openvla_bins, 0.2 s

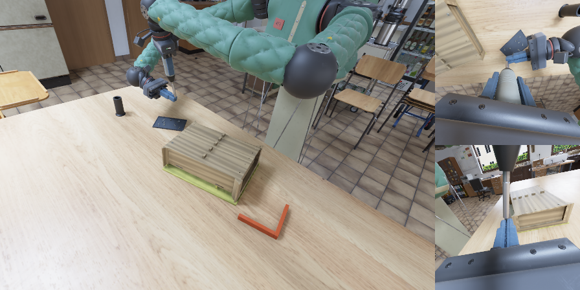R -191 -203 949, 84 50 -19, -47 52 -71, 2. L -185 -290 833, 2 62 79, -47 -69 55, 37. Base. Camera 621, 9 -77 -63

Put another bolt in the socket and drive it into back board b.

128 128 128 128 128 128 0 126 133 127 135 128 124 62 128 128 128
